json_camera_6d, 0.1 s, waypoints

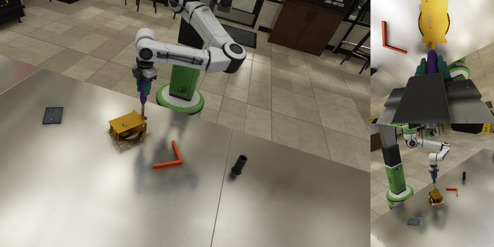R -181 -143 999, -17 71 68, -76 -53 37, 29. Base. Camera 846, 17 -72 -68
{"arm": {"position": [-0.181, -0.143, 0.999], "rotation": [-0.625, 0.457, -0.633, -0.763, -0.530, 0.370], "gripper": 0.029}, "base": [0.000, 0.000, 0.000]}

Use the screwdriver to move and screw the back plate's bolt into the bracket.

{"arm": {"position": [-0.181, -0.143, 0.999], "rotation": [-0.625, 0.462, -0.629, -0.765, -0.522, 0.377], "gripper": 0.001}, "base": [0.000, 0.000, 0.000]}
